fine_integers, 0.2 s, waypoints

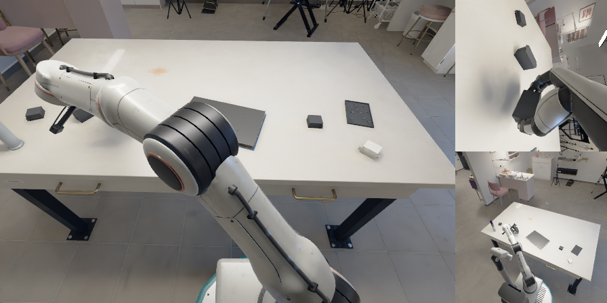R 634 541 78, 38 -39 -84, 70 72 -1, 79, tips 22 15 177, 33 116 178, 9 116 178, -15 60 79, -31 60 72. Base. Head 0 50. Camera 18 159 592, 64 0 -77, 0 -100 0
63379,54124,7799,9733,24050,-3081,7922,2221,1515,17672,3334,11552,17797,895,11582,17760,-1464,6047,7942,-3123,5976,7204,0,0,0,4,8742

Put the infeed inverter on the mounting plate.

63562,54003,8140,10597,25900,-2158,6427,2324,5816,16872,3155,9289,17485,815,9446,17259,-1492,6065,7939,-3052,5970,7191,1,-2,1,10,8747
